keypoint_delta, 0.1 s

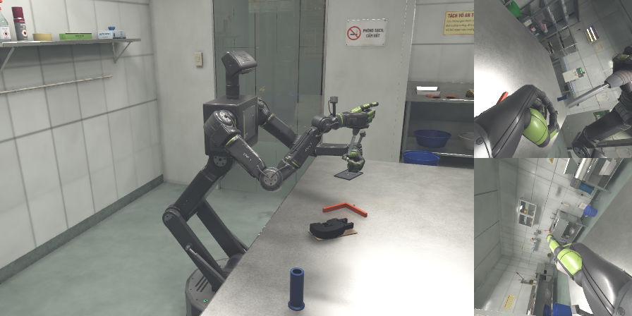R 517 296 1611, 54 -27 80, 84 23 -49, 0, tips 65 95 80, 22 54 83, 5 52 82, -12 49 80, -30 55 81. L 458 530 1627, -80 -14 -58, -53 -28 80, 0, tips 18 -41 106, 19 -54 107, 7 -45 62, -10 -43 56, -22 -41 51. Base. Camera 749, -1 30 95, 100 2 0

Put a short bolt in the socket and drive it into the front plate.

R500499500500501501500501501t499500500i500499499m500500499r500500499l500501501 L499499487496496508495495507t502488494i503513491m500500500r500500501l501500501 B500500500
